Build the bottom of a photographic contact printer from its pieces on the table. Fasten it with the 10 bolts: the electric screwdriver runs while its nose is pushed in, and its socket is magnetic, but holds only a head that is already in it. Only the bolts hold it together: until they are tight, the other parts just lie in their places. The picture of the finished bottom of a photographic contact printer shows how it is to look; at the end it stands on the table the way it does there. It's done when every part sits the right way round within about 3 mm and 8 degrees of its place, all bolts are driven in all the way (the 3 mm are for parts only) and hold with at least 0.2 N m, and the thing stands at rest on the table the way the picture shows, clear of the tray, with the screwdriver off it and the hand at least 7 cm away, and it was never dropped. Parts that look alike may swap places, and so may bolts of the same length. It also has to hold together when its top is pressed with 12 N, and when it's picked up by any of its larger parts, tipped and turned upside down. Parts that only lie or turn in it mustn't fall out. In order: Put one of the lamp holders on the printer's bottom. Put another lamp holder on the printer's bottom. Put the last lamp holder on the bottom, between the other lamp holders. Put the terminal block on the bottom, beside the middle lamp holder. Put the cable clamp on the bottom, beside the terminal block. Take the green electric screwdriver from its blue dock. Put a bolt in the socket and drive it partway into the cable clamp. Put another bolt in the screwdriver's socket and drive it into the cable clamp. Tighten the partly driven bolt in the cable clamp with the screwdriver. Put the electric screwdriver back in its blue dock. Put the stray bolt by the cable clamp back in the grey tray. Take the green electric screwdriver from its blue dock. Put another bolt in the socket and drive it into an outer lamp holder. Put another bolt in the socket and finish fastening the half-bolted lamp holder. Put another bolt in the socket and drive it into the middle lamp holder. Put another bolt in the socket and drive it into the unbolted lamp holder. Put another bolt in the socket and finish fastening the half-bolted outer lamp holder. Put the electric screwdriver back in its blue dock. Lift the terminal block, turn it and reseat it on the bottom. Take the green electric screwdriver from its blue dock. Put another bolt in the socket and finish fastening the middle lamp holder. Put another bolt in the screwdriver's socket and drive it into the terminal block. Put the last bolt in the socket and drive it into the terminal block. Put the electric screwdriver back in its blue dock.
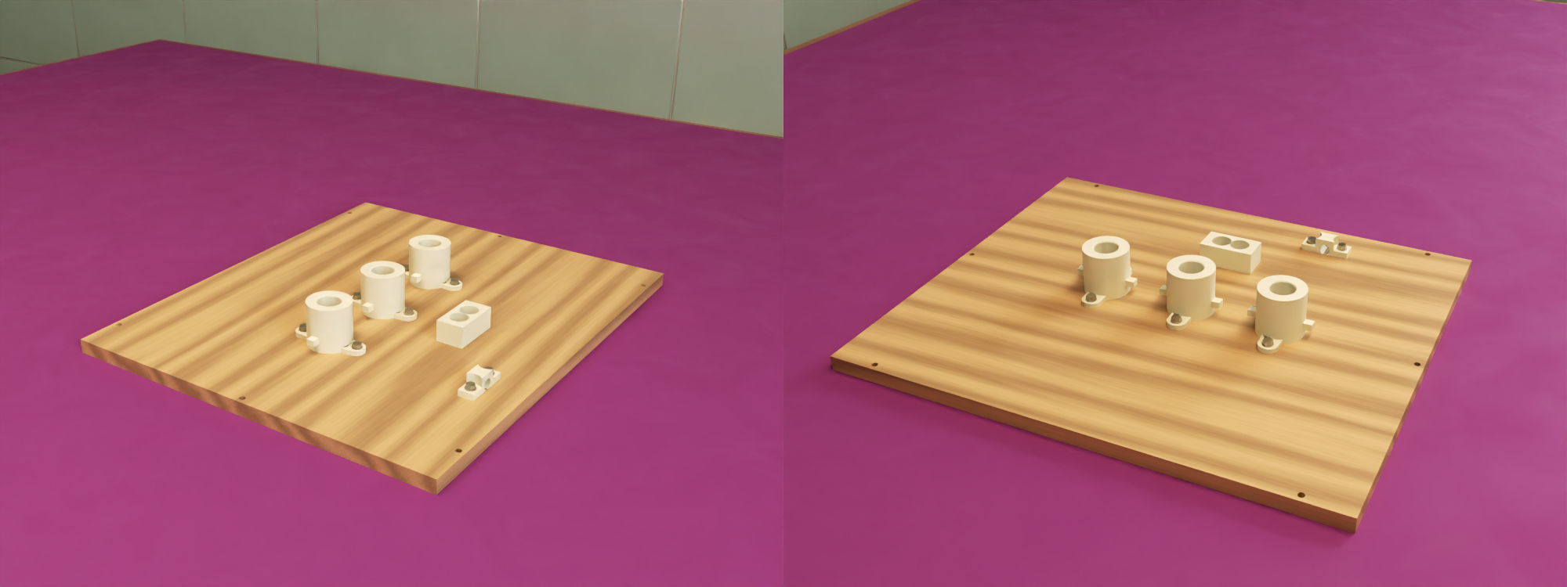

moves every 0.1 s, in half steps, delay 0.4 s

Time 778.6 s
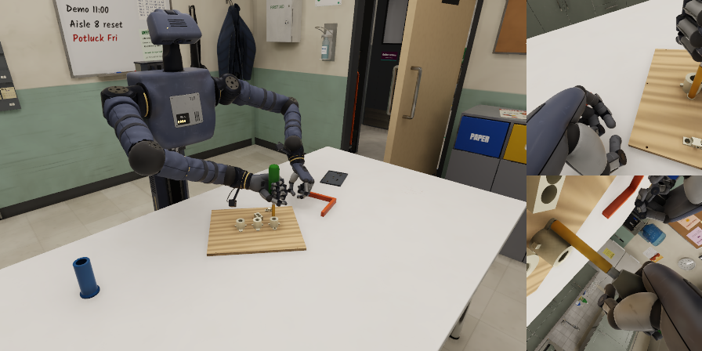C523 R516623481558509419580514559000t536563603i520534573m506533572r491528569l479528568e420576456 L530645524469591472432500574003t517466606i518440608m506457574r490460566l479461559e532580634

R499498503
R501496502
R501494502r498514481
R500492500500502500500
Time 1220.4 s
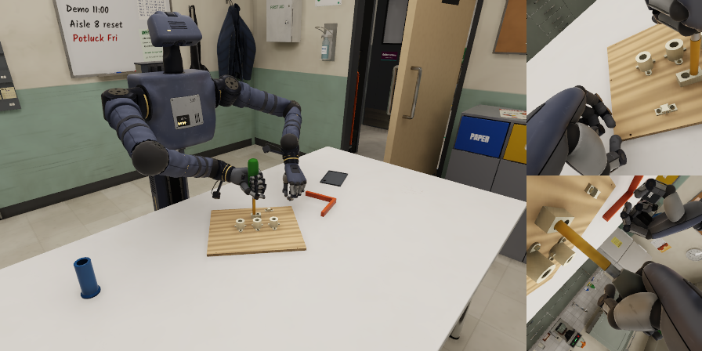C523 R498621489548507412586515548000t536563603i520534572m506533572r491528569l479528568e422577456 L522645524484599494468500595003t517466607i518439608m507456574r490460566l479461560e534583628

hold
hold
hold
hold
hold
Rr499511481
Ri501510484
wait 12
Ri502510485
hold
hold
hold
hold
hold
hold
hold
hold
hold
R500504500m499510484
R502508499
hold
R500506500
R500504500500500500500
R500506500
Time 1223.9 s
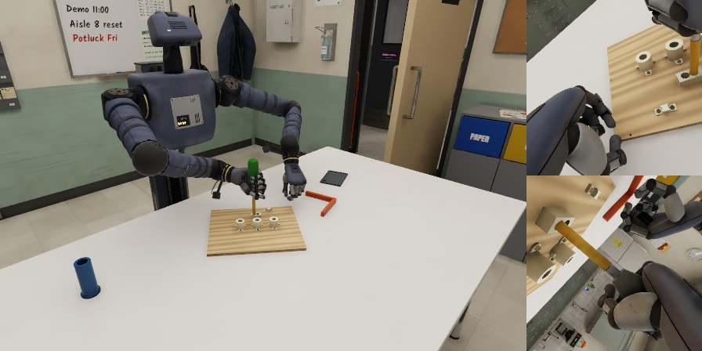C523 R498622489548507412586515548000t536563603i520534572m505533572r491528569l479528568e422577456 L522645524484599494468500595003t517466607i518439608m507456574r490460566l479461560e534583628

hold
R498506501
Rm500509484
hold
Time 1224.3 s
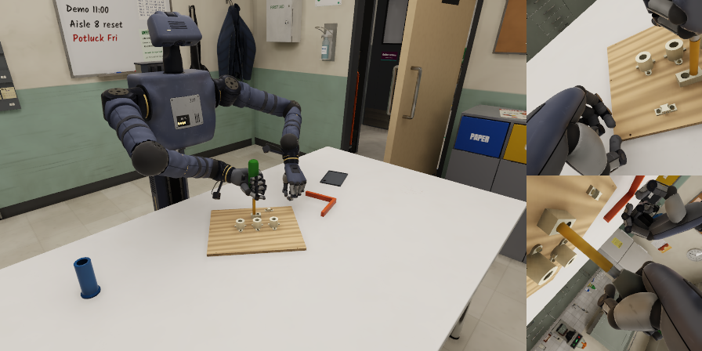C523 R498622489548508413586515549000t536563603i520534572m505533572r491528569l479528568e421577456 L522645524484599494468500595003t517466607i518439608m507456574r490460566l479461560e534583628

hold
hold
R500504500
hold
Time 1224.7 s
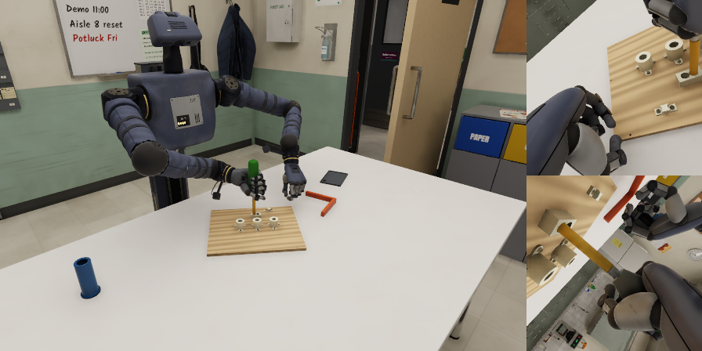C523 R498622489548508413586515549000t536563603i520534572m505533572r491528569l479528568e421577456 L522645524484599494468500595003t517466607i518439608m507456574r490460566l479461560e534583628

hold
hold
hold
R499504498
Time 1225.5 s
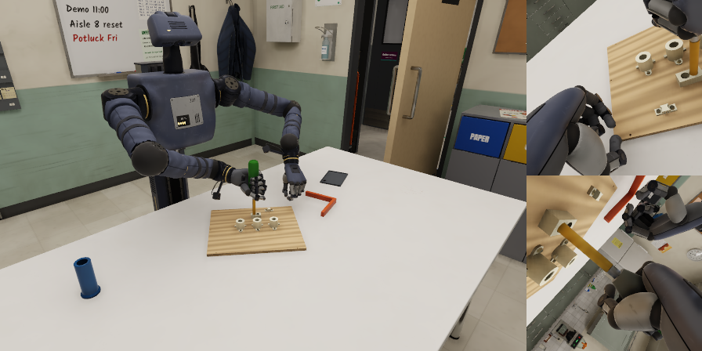C523 R498622489548508413586515549000t536563603i520534572m505533572r491528569l479528568e421577456 L522645524484599494468500595003t517466607i518439608m507456574r490460566l479461560e534583628

R498506501
Rm500509483
hold
hold
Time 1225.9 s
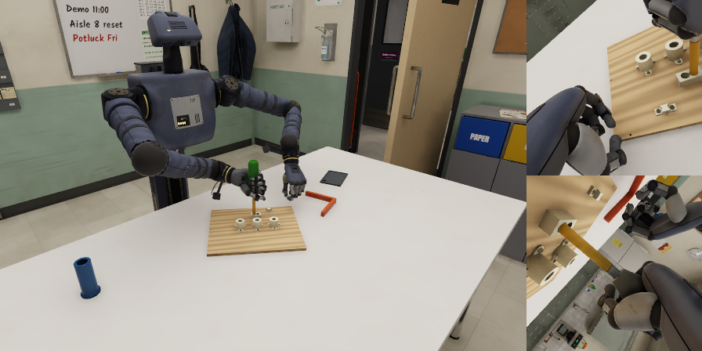C523 R498622489548508413586515549000t536563603i520534572m505533572r491528569l479528568e421577456 L522645524484599494468500595003t517466607i518439608m507456574r490460566l479461560e534583628

hold
hold
hold
hold
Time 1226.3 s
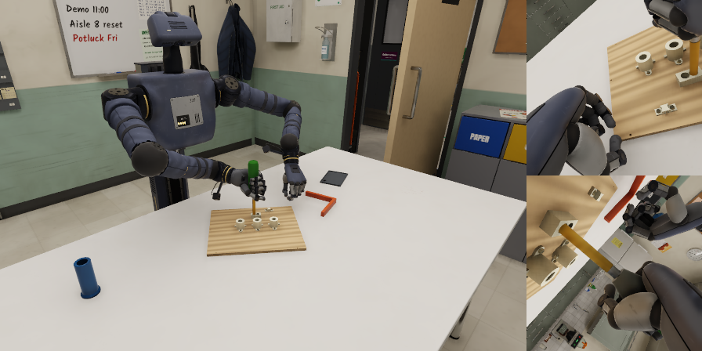C523 R498623489548508413586515548000t536563603i520534572m506533572r491528569l479528568e421577456 L522645524484599494468500595003t517466607i518439608m507456574r490460566l479461560e534583628

hold
hold
hold
hold
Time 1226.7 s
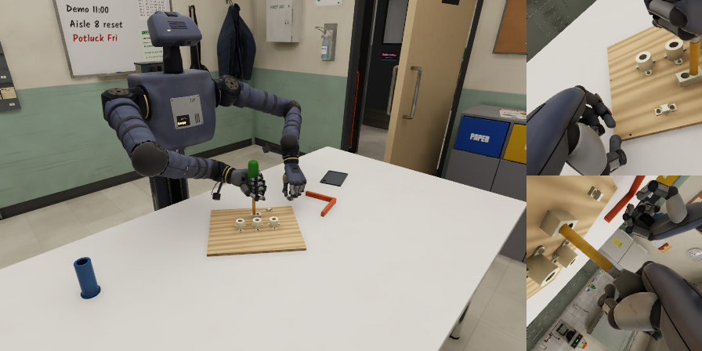C523 R498623489548508413586515549000t536563603i520534572m506533572r491528569l479528568e421577456 L522645524484599494468500595003t517466607i518439608m507456574r490460566l479461560e534583628

hold
hold
hold
hold
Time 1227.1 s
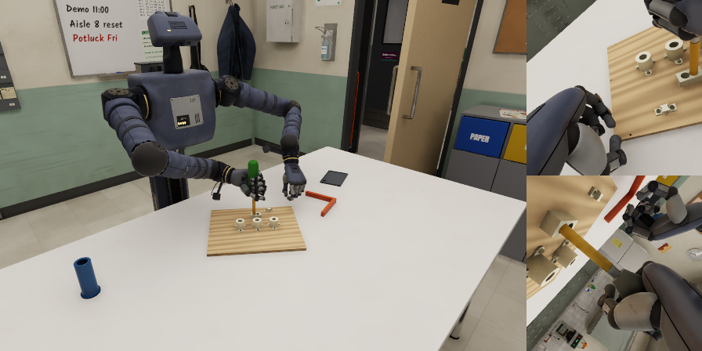C523 R498623489548508413586515549000t536563603i520534572m506533572r491528569l479528568e421577456 L522645524484599494468500595003t517466607i518439608m507456574r490460566l479461560e534583628

hold
Ri501509484
hold
hold
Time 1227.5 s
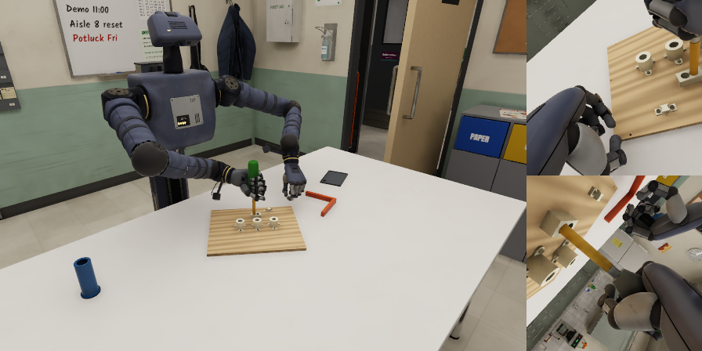C523 R498623489548508413586515549000t536563603i520534572m506533572r491528569l479528568e421577456 L522645524484599494468500595003t517466607i518439608m507456574r490460566l479461560e534583628

hold
hold
hold
R498500501
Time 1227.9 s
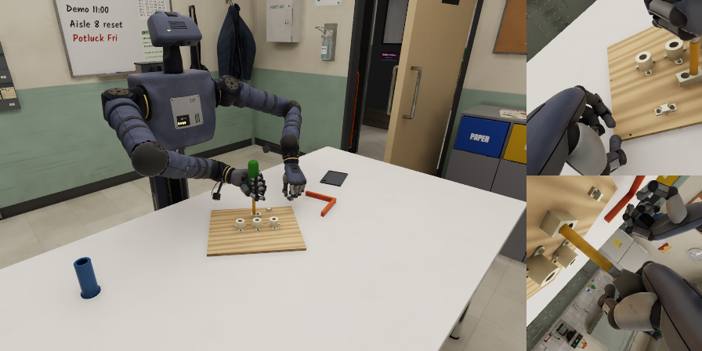C523 R498623489548508413586515549000t536563603i519534572m506533572r491528569l479528568e421577456 L522645524484599494468500595003t517466607i518439608m507456574r490460566l479461560e534583628

R501498502498494501500
R504500503498486501500
R502500504500486500500i502510484
R499496503500492500500
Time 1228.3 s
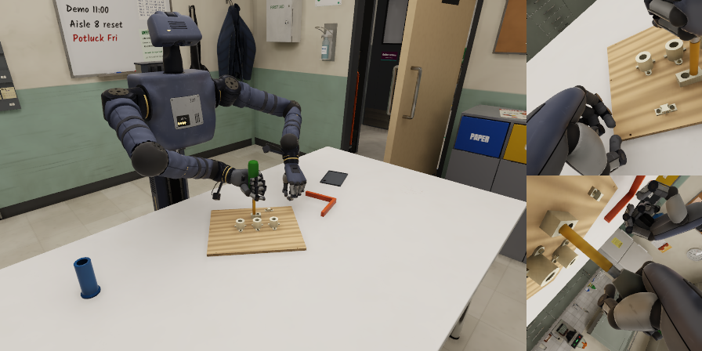C523 R498623489548508413586515548000t536563603i519534572m506533572r491528569l479528568e421577456 L522645524484599494468500595003t517466607i518439608m507456574r490460566l479461560e534583628

R499496503
R499496503
R499494503
R498492501500500500500
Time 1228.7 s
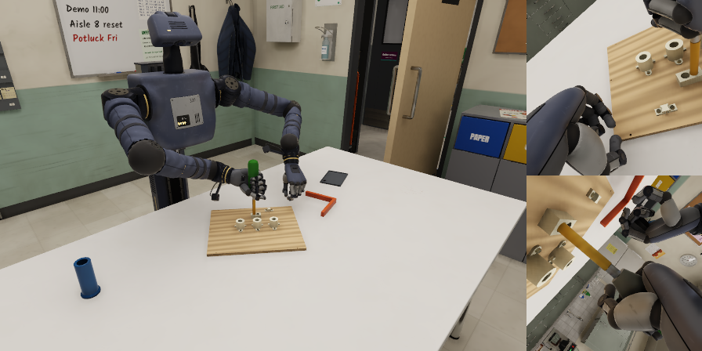C523 R499622489554508416583515554000t536563603i519534572m506533572r491528569l479528568e420576455 L522645524484599494468500595003t517466607i518439608m507456574r490460566l479461560e534583628

R500490500
R500488500
R500490500
R500494500e504490500
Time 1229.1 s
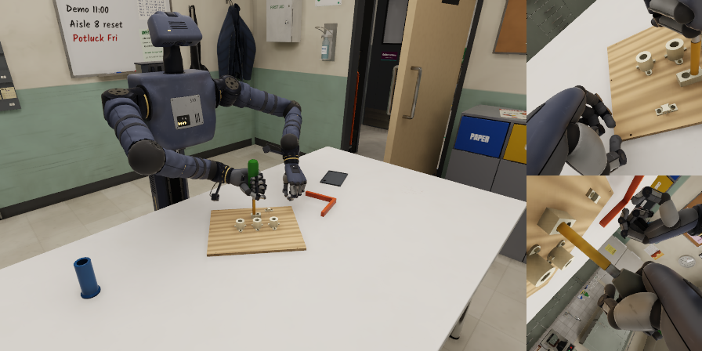C523 R499622490554507416582515555000t536563603i520534572m506533572r491528569l479528568e420575455 L522645524484599494468500595003t517466607i518439608m507456574r490460566l479461560e534583628

R500496500
hold
hold
hold
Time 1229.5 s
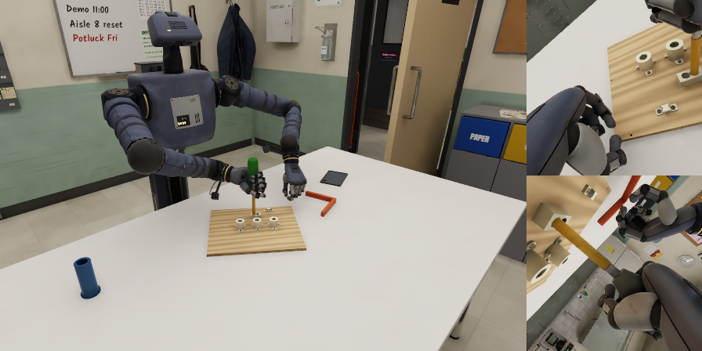C523 R499620490554507416582515555000t536563603i520534572m506533572r491528569l479528568e420575455 L522645524484599494468500595003t517466607i518439608m507456574r490460566l479461560e534583628

hold
Ri501510485
hold
hold
hold
hold
Rm499509484
Ri502510485
hold
Rr499511480
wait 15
Rm500509484r498511481
hold
hold
hold
hold
hold
hold
hold
hold
hold
Ri501510485r499511481
hold
hold
Le505486497
Le510474493
Le513468491
Le515468490
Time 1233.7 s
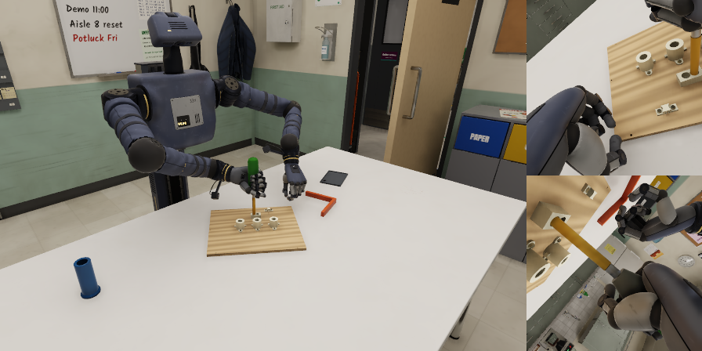C523 R499620490554507416582515555000t536563603i519534572m506533572r491528569l479528568e420574455 L522645524484599494468500595003t517466607i518439608m507456574r490460566l479461560e534583628

Le512468489
Le512468489
Le511468487
Rl499511479 Le511470487
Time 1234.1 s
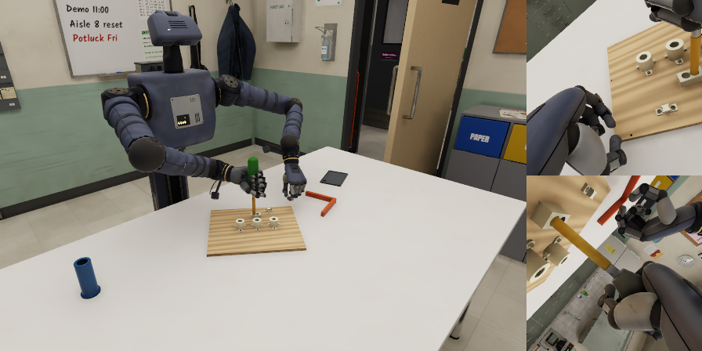C523 R499620490554507416582515555000t536563603i519534572m506533572r491528569l479528568e420573455 L522645524484599495468500595003t517466607i518439608m507456574r490460566l479461560e536579627

Le511468486
Le509472486
Ri502510485
hold
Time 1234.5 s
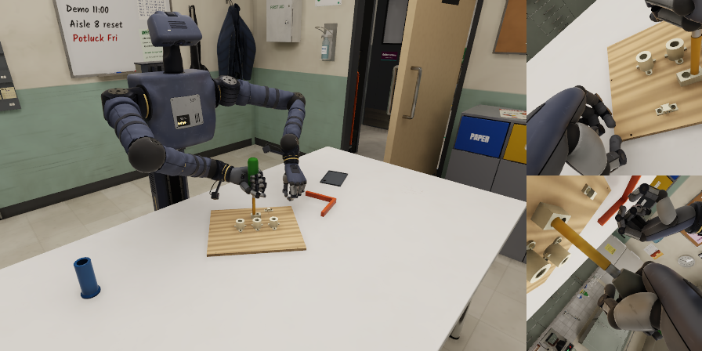C523 R499620490554507416582515555000t536563603i519534572m506533572r491528569l479528568e420574455 L522645524484599494468500595003t517466607i518439608m507456574r490460566l479461560e539572624

hold
hold
hold
hold
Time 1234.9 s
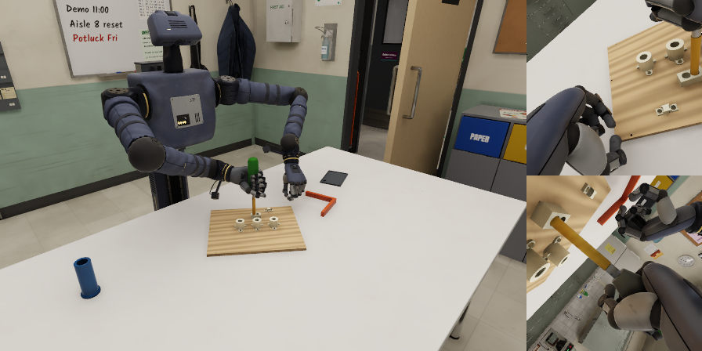C523 R499620490554507416582515555000t536563603i519534572m506533572r491528569l479528568e420573455 L523645524484599494468500595003t517466607i518439608m507456574r490460566l479461560e540567622

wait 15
Rm499509483
hold
hold
R500492500 L508498503
R498482501i501510485r498511481 L519498506500502500500
R498466501 L538496512500504500500
R499452498503500501500 L557496518498506501500
R503444494509502500500 L575496522497506499500
R509442486516506496500e485466485 L588496526497508499500
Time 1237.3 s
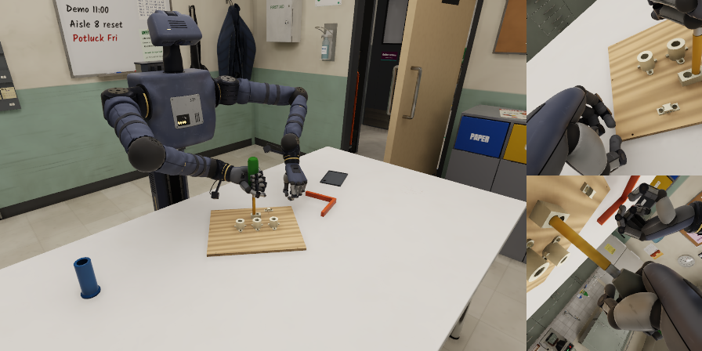C523 R499619490554507416582515555000t536563603i520534572m505533572r491528569l479528568e420573455 L524645524484599495468500595003t517466607i518439608m507456574r490460566l479461560e540567622

R518452482529508492500 L595494527500510500500
R528464476542510490500 L599492525499510498500
R536480474552512487500l500512480 L595492532497510499500
R543490475557514484500e487518496 L593492540497510499500
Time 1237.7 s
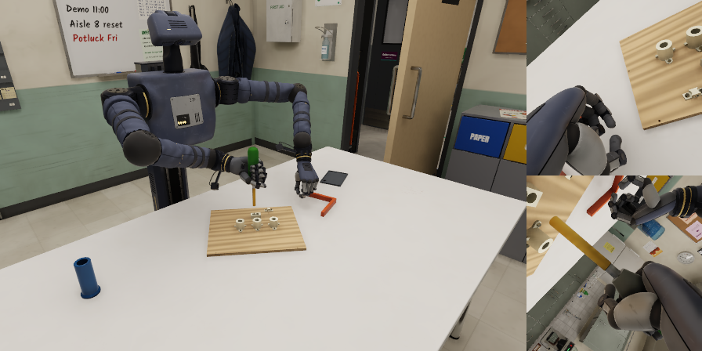C523 R499610489553510416583513554000t536563603i519534572m505533572r491528569l479528568e419568453 L537645528484598494473501596003t517466607i518439608m507456574r490460566l479461560e540563626

R546500481560514485500 L588492549498512501500
R547504487561514484500 L583492556498514501500
R546510494561516482500i502510485r499511481 L580492562499514498500
R548518502561516482500m500509484l499511480e511544517 L577492566499512498500
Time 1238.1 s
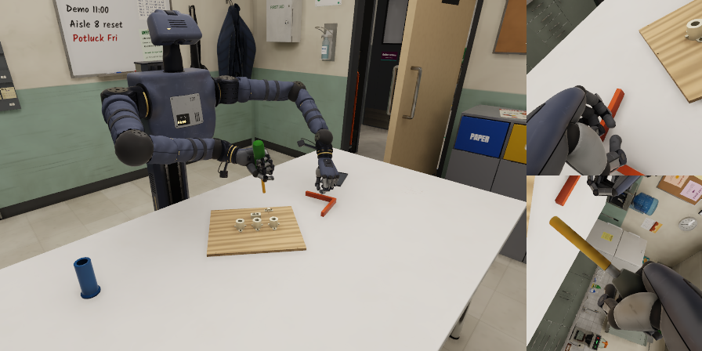C523 R506604484548531418587489547000t536563603i519534572m505533572r491528569l479528568e414567450 L558643534483598494479502598003t517466607i518439608m507456574r490460566l479461560e539561628

R550522510561514482500 L573494570497512499500e502504495
R551522516559514483500 L568494575497514499500
R546522523555512485500 L559492580499514498500
R540518524547510487500 L546494584500514500500
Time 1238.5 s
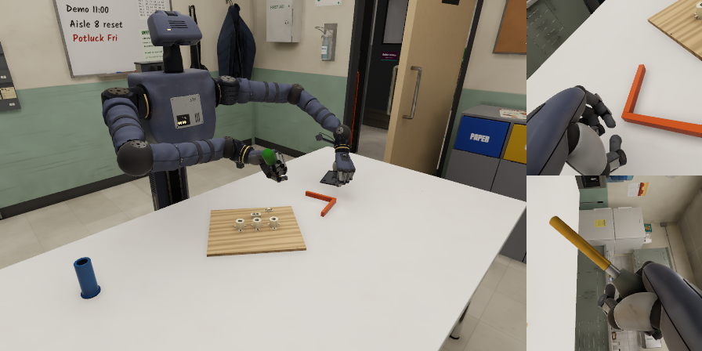C523 R516607482545559433588461525000t536563603i519534572m505533572r491528569l479528568e414575452 L575641546483598495489503599003t517466607i518439608m507456574r490460566l479461560e538564630

R529512521536508491500 L534492591499514498500
R520506517524506494500l499511480 L520494595497514499500
R510502511513504495500 L513494590498512501500
L508496577500512500500
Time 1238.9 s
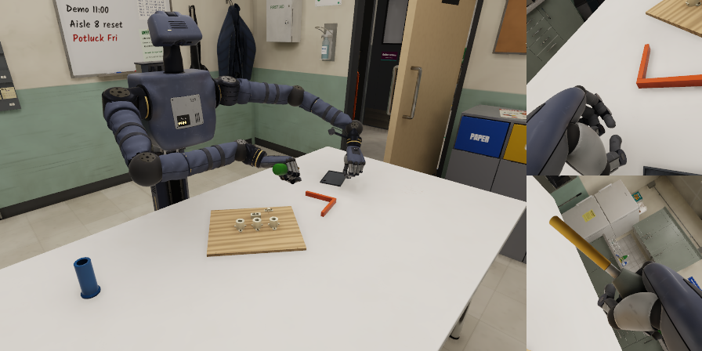C523 R527613486548577457584446496000t536563603i520534572m505533572r491528569l479528568e418585457 L589640563483598494498505600003t517466607i518439608m507456574r490460566l479461560e538566628

R500498500 L505496558500508500500
L505494540500506500500
L502494521
L499498507
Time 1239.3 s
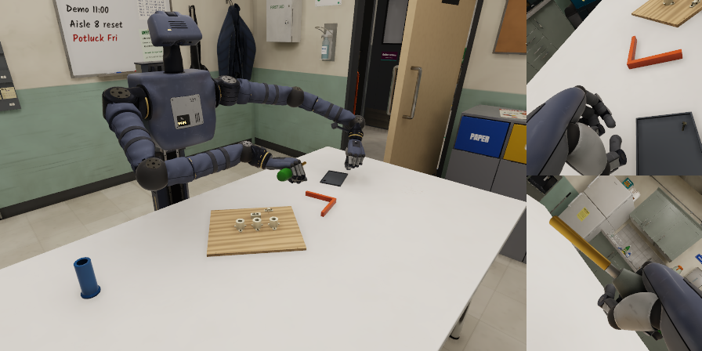C523 R531615489550580468581443484000t536563603i520534572m505533572r491528569l479528568e420591462 L594639582482598494508507599003t517466607i518439608m507456574r490460566l479461560e538567630

hold
hold
hold
hold
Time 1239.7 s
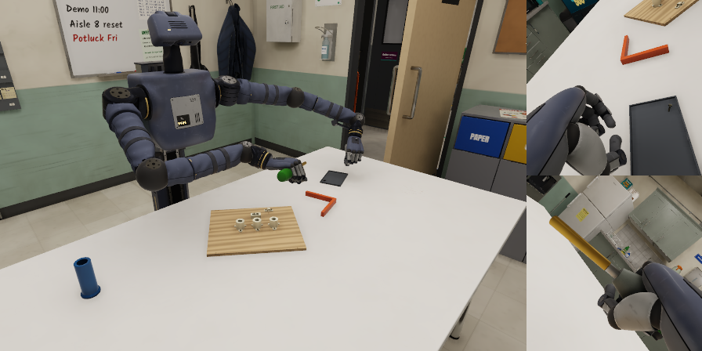C523 R531615489550580468581443484000t536563603i520534572m505533572r491528569l479528568e420591462 L595638589482598494512508599003t517466607i518439608m507456574r490460566l479461560e537568630

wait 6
L498500501t500501500
L486506498500502500500
L468516494i500499500
L443530487498504501500e484486542
L423542481496508500500
L416548481494508501500
L421550482496506500500
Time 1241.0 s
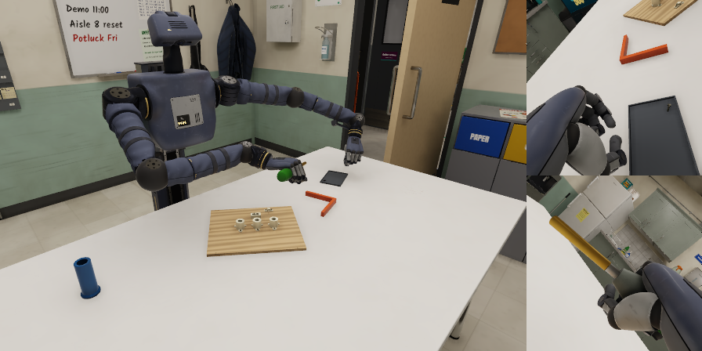C523 R531615489550580468581443484000t536563603i520534572m505533572r491528569l479528568e420591462 L594639589482598495512507599004t517467607i518439608m507456574r490460566l479461560e537568631

L443544487496504500500
L469536492
L488524495
L496514497500502500500
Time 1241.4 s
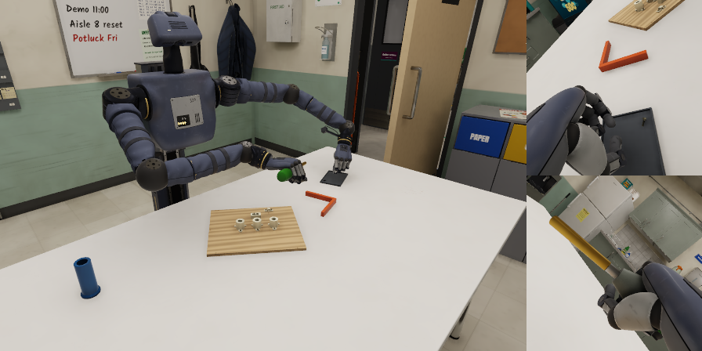C523 R531615489550580468581443484000t536563603i520534572m505533572r491528569l479528568e420591462 L579647585482598494517509598004t517467607i518439608m507456574r490460566l479461560e533566640

hold
hold
L500502500t500497500i500504500
Lt500496500i500505500
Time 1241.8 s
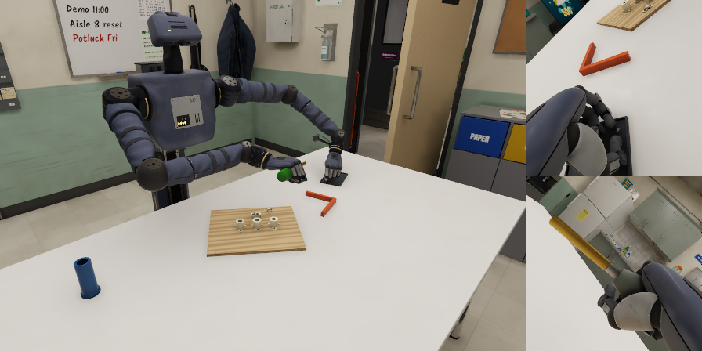C523 R531615489550580468581443484000t536563603i520534572m505533572r491528569l479528568e420591462 L571655583481598492518511598004t517467607i518439608m507456574r490460566l479461560e532567641

Li501505500
Li501505500
Lt500499501i501505500
Lt500499501i500505500
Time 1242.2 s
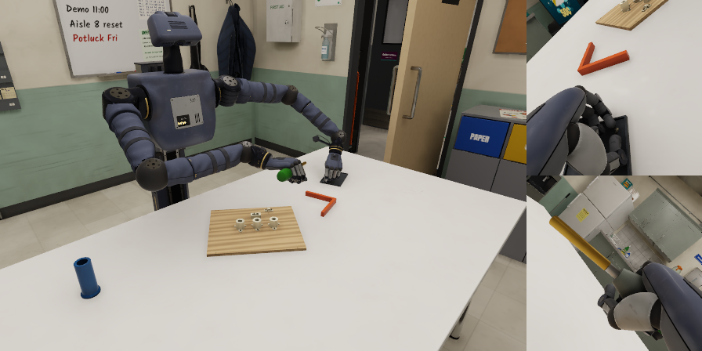C523 R531615489550580468581443484000t536563603i520534572m505533572r491528569l479528568e420591462 L571655583481598492519511598002t518465606i518440608m507456574r490460566l479461560e532567641

Lt500498501
Lt500497500
Lt500499500
Lt500501500i500500499
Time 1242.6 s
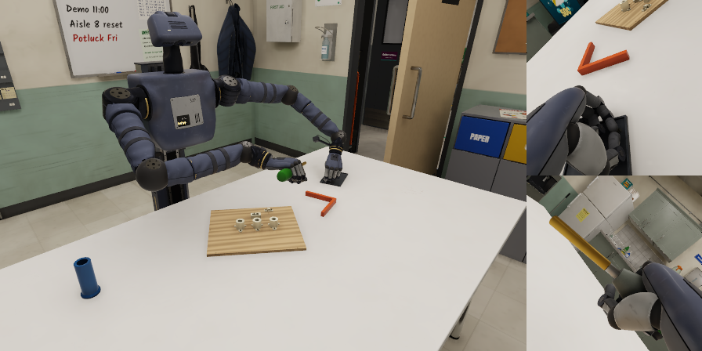C523 R531615489550580468581443484000t536563603i520534572m505533572r491528569l479528568e420591462 L571656583481598492519511598000t518462606i519447608m507456574r490460566l479461560e532567641

Li500499500
Lt500503500i500498500
Lt500504500i500497500
Lt500506502i499495500
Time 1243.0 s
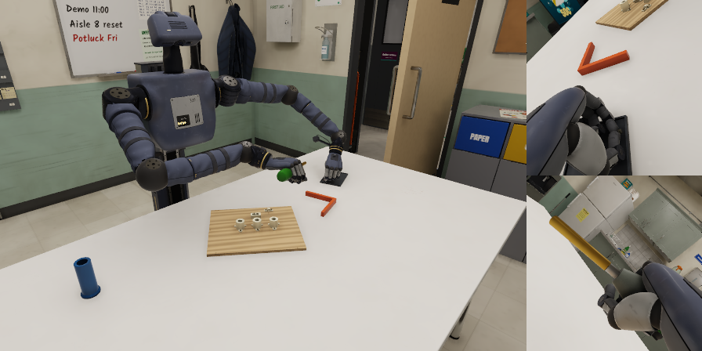C523 R531615489550580468581443484000t536563603i520534572m505533572r491528569l479528568e420591462 L571655583481598492519511598000t518461606i519448609m507456574r490460566l479461560e532567641

Lt500507501i499493500
Lt500508501
Lt500507501
Lt500506502
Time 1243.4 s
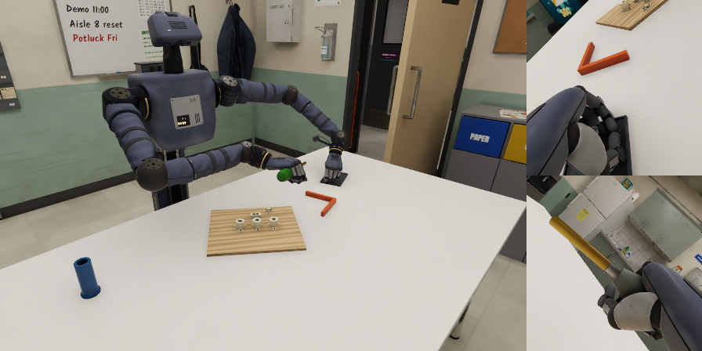C523 R531615489550580468581443484000t536563603i520534572m505533572r491528569l479528568e420591462 L571656583481598493519511598000t518463605i519445608m507456574r490460566l479461560e532567641

Lt500501501i500501499
Lt500499500i501503498m500500498r500499499l500499499
Lt500498500m500500497r500500497l500500497
L501498502i500502499m500500497r500500497
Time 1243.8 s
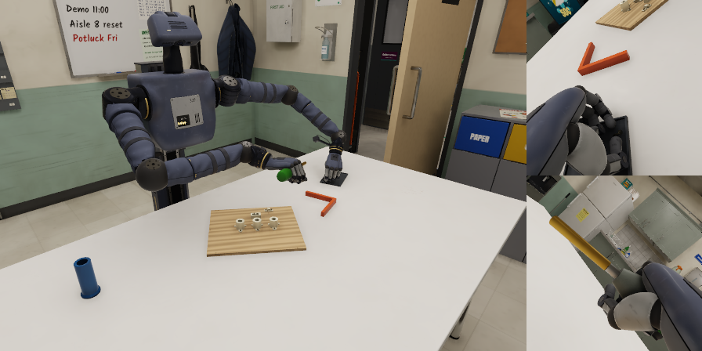C523 R531615489550580468581443484000t536563603i520534572m505533572r491528569l479528568e420591462 L571655583481598492519511598007t518470606i518439608m507456574r490460566l479461560e532567641

L501494502t500499500m500500497r500500497l501500497
L503486501t499499501i499498501m500500502r500500502l500500502
L502474499r500500502l500500502
L508460498502500499500t500499501r500500502
L513450495504500500500r500500502l500500501
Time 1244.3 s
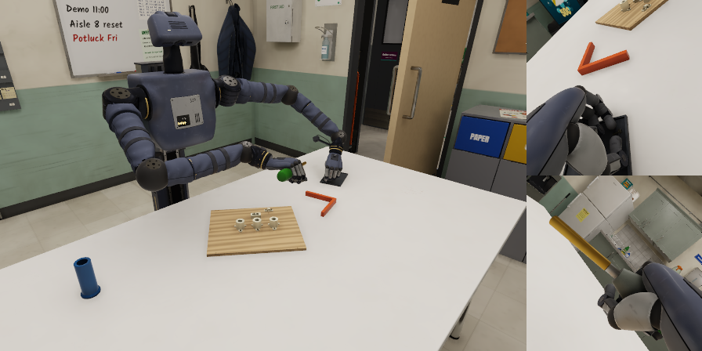C523 R531615489550580468581443484000t536563603i520534572m505533572r491528569l479528568e420591462 L571655583481598493519511598003t518468606i519442607m507456571r490460563l479461557e532567641

L516454496506500499500r500500501
L516466496506500499500
L508482498
L502494499
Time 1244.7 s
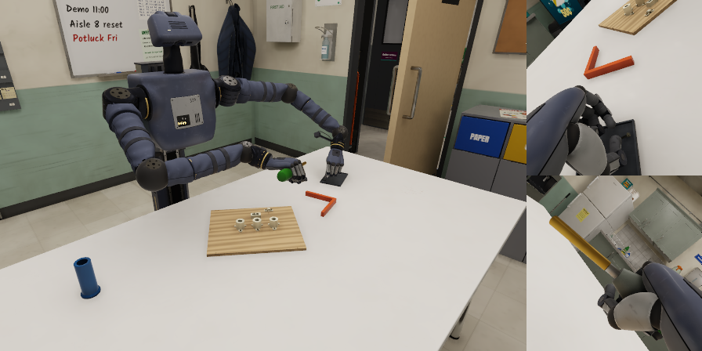C523 R531615489550580468581443484000t536563603i520534572m505533572r491528569l479528568e420591462 L573649583482598493519510598003t517467607i518440608m507456573r490460565l478461559e532565642

hold
hold
hold
hold
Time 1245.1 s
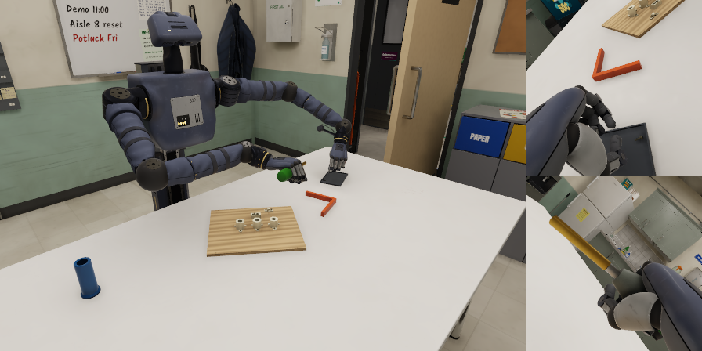C523 R531615489550580468581443484000t536563603i520534572m505533572r491528569l479528568e420591462 L575643583482598497519507598003t518466607i518440608m507456574r490460566l478461560e532563643

hold
Ri501510485
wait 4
L498500501500502500500
L494510501498504501500
L488524502496508500500
L482540505494510501500
L480548506494510501500
L484544504496508500500e507512483
L489532501
Rl499511479 L496518500500502500500
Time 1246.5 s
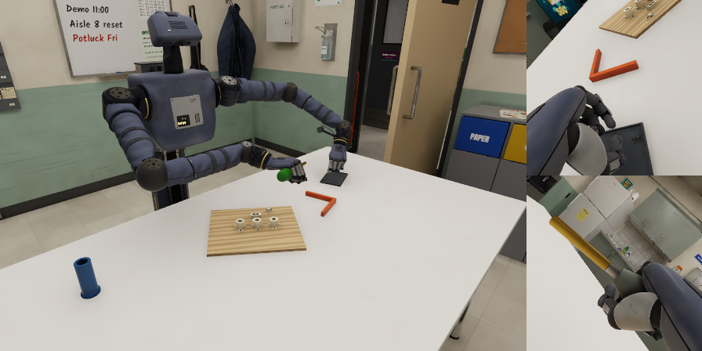C523 R531615489550580468581443484000t536563603i519534572m505533572r491528569l479528568e420591462 L574646583482598496522508597003t518466607i518440608m507456574r490460566l478461560e532564642

L498510501
L501504502
hold
Ri502510485 Lt499501501
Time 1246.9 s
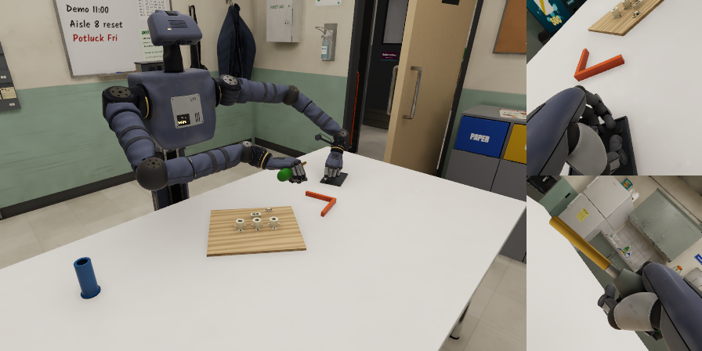C523 R531615489550580468581443484000t536563603i519534572m505533572r491528569l479528568e420591462 L571654583481598494528512595003t518466607i518440608m507456574r490460566l478461560e533567639

Rl500512480 Lt499501501i500501500
Lt499499500i500503499m500500498r500499498l501499498
Lm500500497r500500497
Lt500498500m500500497r500500497l501500497
Rl499511479 Lt500499500i500501500m500500497r500500497l500500498
Lt500499500i500501500m500500497r500500497l500500498
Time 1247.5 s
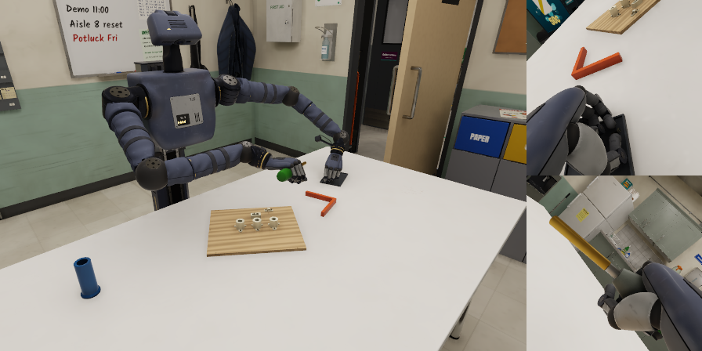C523 R531615489550580468581443484000t536563603i520534572m505533572r491528569l479528568e420591462 L571656584481598494528511595001t518465605i518441608m507456573r490460566l478461559e533568638

Li500501500m500500497r500499498l500499498
Lt500499501i500501500r500499498l500499498
Li500501500
Rl499511480 Li500501500
Li500501500
Lt499499500i500501500
